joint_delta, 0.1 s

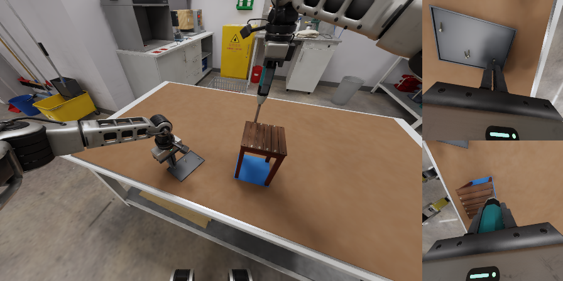R joints 109 23 -95 60 -77 101 -37, 556 -169 345, 1 -1 -100, 96 -27 2, 34. L joints 75 32 -100 80 -100 71 -80, 492 168 31, 0 0 -100, -77 64 0, 6. Torso joints 412. Base. Head 0 44. Camera 122 0 529, 72 0 -70, 0 -100 0

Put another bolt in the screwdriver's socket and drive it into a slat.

R497500499500501499499467 L500499500499500500499502 B500500500
